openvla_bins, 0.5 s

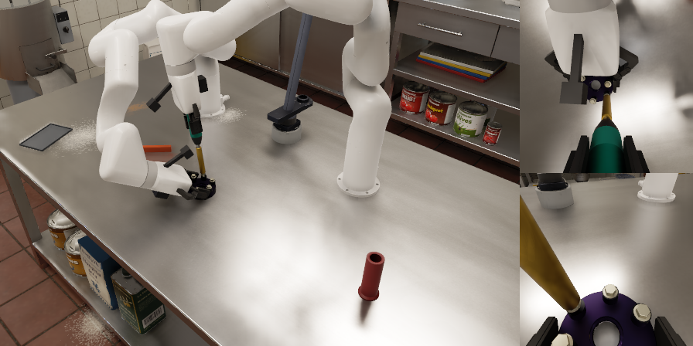R -177 35 1374, 77 20 61, 44 53 -72, 83. L -182 -138 1304, 12 83 55, -45 -45 77, 32. Camera 861, 0 -81 -59

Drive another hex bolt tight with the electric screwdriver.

128 128 128 128 128 128 226 128 129 129 128 128 128 0
